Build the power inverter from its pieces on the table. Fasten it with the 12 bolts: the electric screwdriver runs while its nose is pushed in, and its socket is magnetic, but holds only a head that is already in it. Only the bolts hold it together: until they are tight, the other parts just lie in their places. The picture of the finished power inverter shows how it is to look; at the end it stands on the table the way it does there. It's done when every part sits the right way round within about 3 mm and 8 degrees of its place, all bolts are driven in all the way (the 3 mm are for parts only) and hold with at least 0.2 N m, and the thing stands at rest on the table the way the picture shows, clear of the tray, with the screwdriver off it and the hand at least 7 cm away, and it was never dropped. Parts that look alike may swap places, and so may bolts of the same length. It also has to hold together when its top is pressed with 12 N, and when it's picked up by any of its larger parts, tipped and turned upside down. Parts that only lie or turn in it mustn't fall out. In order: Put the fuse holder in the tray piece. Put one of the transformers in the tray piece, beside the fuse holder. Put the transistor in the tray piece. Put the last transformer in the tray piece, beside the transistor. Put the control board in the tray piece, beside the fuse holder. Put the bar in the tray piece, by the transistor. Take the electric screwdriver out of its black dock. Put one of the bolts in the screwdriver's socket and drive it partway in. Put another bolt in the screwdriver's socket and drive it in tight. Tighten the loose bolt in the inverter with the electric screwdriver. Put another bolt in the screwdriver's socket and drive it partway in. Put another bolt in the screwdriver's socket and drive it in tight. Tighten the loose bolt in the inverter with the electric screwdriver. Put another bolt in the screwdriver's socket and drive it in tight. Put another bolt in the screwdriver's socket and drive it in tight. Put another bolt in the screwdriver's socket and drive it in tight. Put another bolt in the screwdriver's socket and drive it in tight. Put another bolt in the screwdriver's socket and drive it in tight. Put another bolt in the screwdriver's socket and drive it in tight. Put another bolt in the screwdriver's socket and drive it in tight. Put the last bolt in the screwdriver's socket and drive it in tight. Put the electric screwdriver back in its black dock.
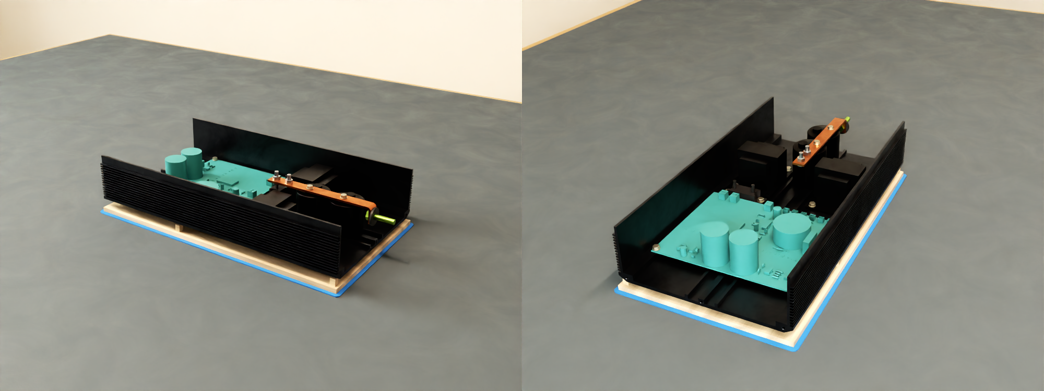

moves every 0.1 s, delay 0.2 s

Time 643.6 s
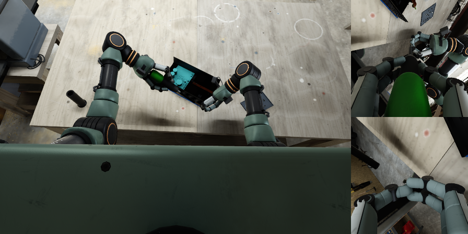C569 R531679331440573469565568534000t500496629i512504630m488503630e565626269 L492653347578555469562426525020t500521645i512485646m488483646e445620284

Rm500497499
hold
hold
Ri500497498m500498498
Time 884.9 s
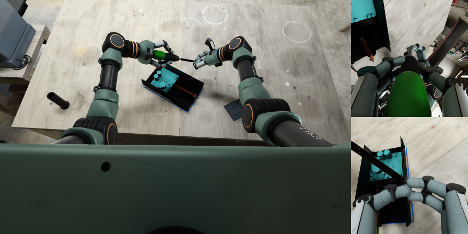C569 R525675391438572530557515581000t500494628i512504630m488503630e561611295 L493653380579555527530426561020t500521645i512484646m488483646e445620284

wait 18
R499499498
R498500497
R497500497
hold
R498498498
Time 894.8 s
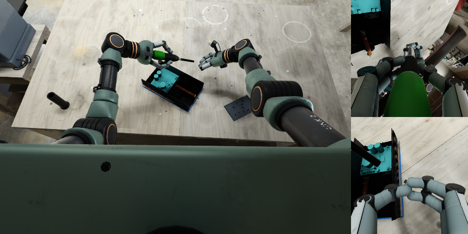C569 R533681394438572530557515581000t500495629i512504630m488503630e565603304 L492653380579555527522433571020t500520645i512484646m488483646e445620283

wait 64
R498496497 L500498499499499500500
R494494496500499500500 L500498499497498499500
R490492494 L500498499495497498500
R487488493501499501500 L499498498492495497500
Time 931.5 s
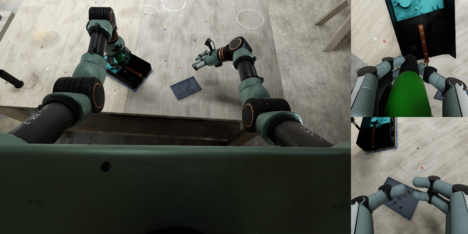C569 R525675391437572530555515582008t500487629i512513631m488512631e561611296 L436669385498600500576502565020t500520645i512485646m488483646e439602305

hold
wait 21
L500502497
L500503497
hold
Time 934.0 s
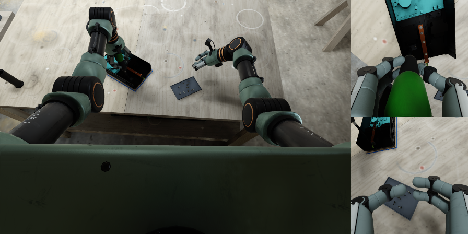C569 R525675391437572530555515582008t500487629i512513631m488512631e561611296 L436669385498600500576502565020t500520645i512485646m488483646e439602305

L500503498
L500503498500501500500
L500503497
hold
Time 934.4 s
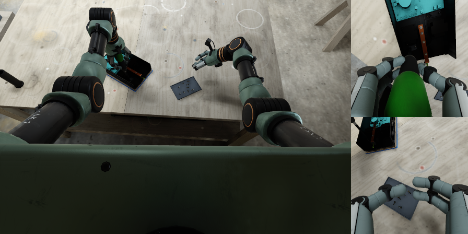C569 R525675391437572530555515582008t500487629i512513631m488512631e561611296 L436670385498600500576502565020t500520645i512485646m488483646e439602306

L500504497
hold
hold
hold
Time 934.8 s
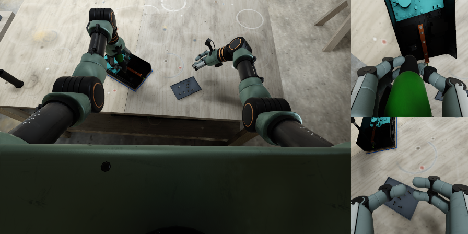C569 R525675391437572530555515582008t500487629i512513631m488512631e561611296 L436670385498600500576502564020t500520645i512485646m488483646e439602306

L500504497500501500500
hold
hold
hold
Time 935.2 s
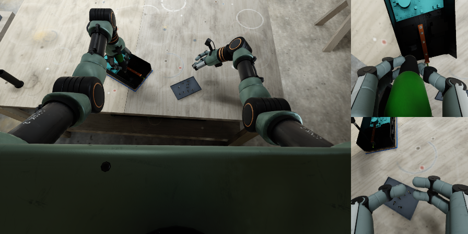C569 R525675391437572530555515582008t500487629i512513631m488512631e561611296 L436670385498600500577502564020t500520645i512485646m488483646e439602306

hold
hold
hold
hold
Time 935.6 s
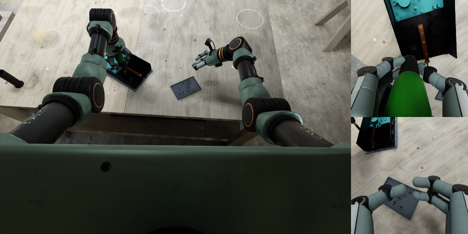C569 R525675391437572530555515582008t500487629i512513631m488512631e561611296 L436670385498600500577502564020t500520645i512485646m488483646e439602305

hold
hold
L500502498
L500498498
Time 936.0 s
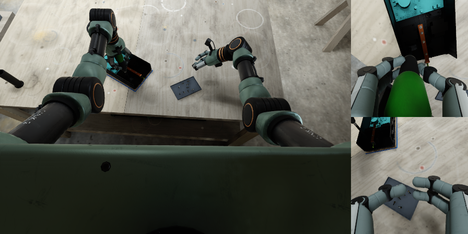C569 R525675391437572530555515582008t500487629i512513631m488512631e561611296 L436670385498600500577502564020t500520645i512485646m488483646e439602305

L500495498
L500496498
hold
hold
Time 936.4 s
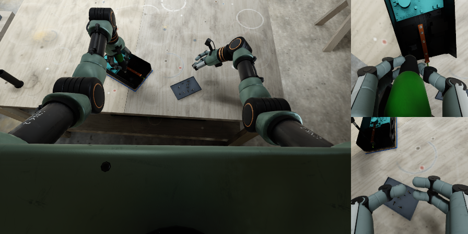C569 R525675391437572530555515582008t500487629i512513631m488512631e561611296 L436669385498600500577502564020t500521645i512485646m488483646e439602305

hold
hold
hold
hold
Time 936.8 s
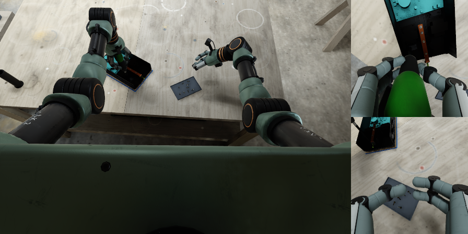C569 R525675391437572530555515582008t500487629i512513631m488512631e561611295 L436669385498600500577502564020t500521645i512485646m488483646e439603305

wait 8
Lt500468483
hold
hold
hold
hold
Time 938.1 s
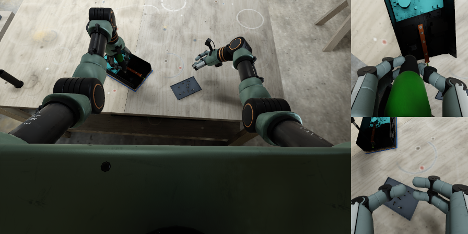C569 R525675391437572530555515582008t500487629i512513631m488512631e561611295 L436669385498600500577502564020t500521645i512485646m488483646e439603304

hold
hold
hold
hold
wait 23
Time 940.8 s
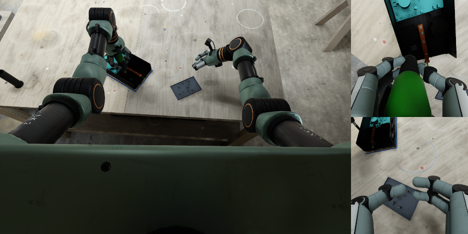C569 R525675391437572530555515582008t500487629i512513631m488512631e561611295 L436669385498600500577502564020t500521645i512485646m488483646e439603304

hold
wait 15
Rt500501500i500499500m500499500
R504500496501498498500t500502499i500499499m500499499 L500495498
R510503493503494494500t500504498i500497498m500497498 L500494498
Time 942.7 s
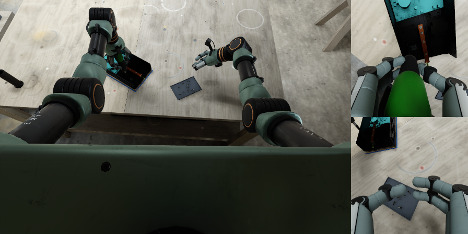C569 R525675391437572530555515582008t500487629i512513631m488512631e561611295 L436669385498600500577502564020t500521645i512485646m488483646e439603304

R521509489506488487500t500506497i500495498m500495498 L501488498
R531514485509483481500t500506497i500495498m500495498 L501481498
R537518482510478476500 L502474498500501499500
R538519481509474474500t500496503i500502502m500503502 L504470496500502498500
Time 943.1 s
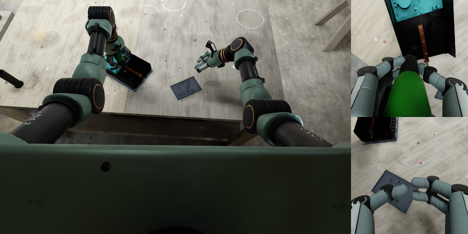C569 R531678388444578527546502589000t500492627i512509629m488509629e563613293 L436666385498600500577502564020t500521645i512485646m488483646e439603304

R539520481508471473500 L511473491502503495500
R540521481507471473500 L521483485504505490500
R540521480504471474500 L531494480506508485500
R540521480502470475500 L538502476507509481500
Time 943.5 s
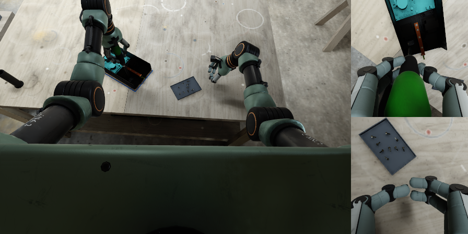C569 R549688380467592521503479598003t500490629i512509630m488510630e565616289 L440656383504600502579496561020t500521645i512485646m488483646e439607300

R537520482500471477500 L541506473508509479500
R534518484499474479500 L541507473509508478500
R525513488499481484500 L541507474509506478500
R516509491499487489500 L543509473509505478500
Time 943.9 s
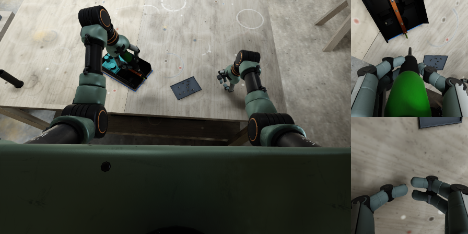C569 R566697373494599515455484588004t500489629i512510631m488511631e566618287 L457657373532594511581467548020t500520645i512485646m488483646e439619286

R507503496500493494500 L544511473509503478500
R502500498500498498500 L543511473509501478500
L540510474509500479500
L537509477508499481500
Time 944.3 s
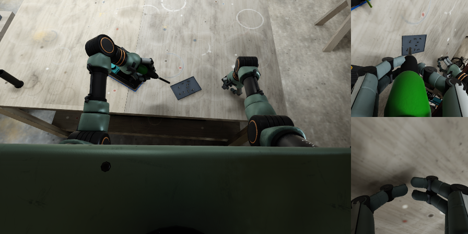C569 R573701370506599514439492579004t500489629i512510631m488511631e566618286 L476662363560577520568437537020t500520645i512485646m488483646e441627269

L527506484506499486500
L516503490504499491500
R499499499 L507501494502499495500
hold
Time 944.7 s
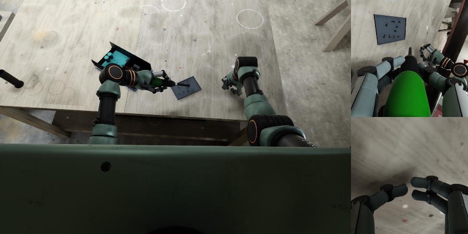C569 R572701371506599514439493579004t500489629i512510631m488511631e566618287 L491665355577557529550419529020t500520645i512485646m488483646e445630257

hold
hold
hold
hold
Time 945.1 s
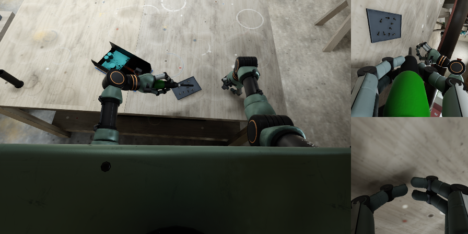C569 R572701370506599514439493579004t500489629i512510631m488511631e566618286 L492665354578555530548417529020t500520645i512485646m488483646e446630256

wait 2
B500502500
B501510500
B503522500
B505534500
B507545500
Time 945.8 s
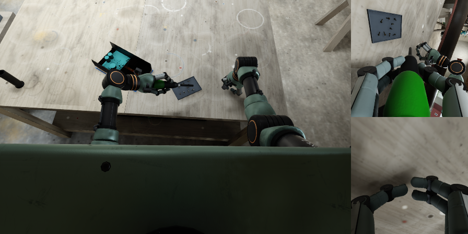C569 R571701371505599514439492579004t500489629i512510631m488511631e562618287 L491665354578556530548417529020t500520645i512485646m488483646e442630257

B508553500
B509559501
B509562501
B509562500
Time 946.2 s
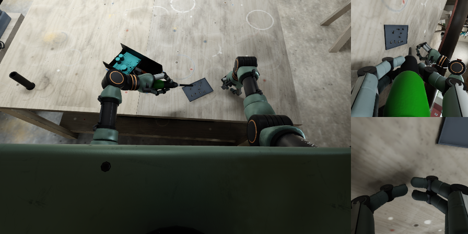C569 R572701371506599514439493579004t500489629i512510631m488511631e562618287 L491666354578555530548417529020t500520645i512485646m488483646e442630257

B509560500
Lt500468484 B508554500
B507547501
B506537501
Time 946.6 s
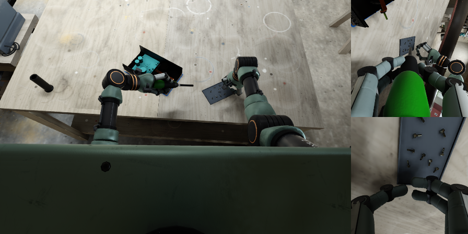C569 R573701370506599514439493579004t500489629i512510631m488511631e563618287 L492665354578555530548417529020t500520645i512485646m488483646e443630257

B504524500
B501512500
hold
hold
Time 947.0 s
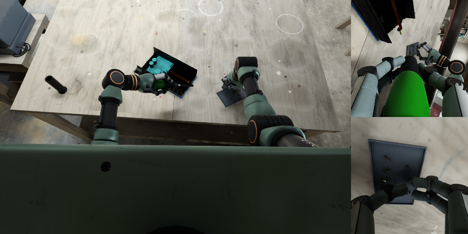C569 R574701370506599514439493579004t500489629i512510631m488511631e568618286 L493666354578555530547417529020t500520645i512485646m488483646e448630256

hold
hold
hold
hold
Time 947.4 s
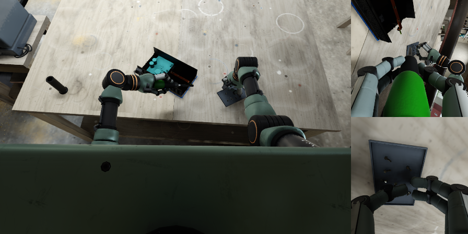C569 R572701371505599514439492579004t500489629i512510631m488511631e565618287 L491665354578555530548417529020t500520645i512485646m488483646e445630257

hold
L501498498
hold
hold
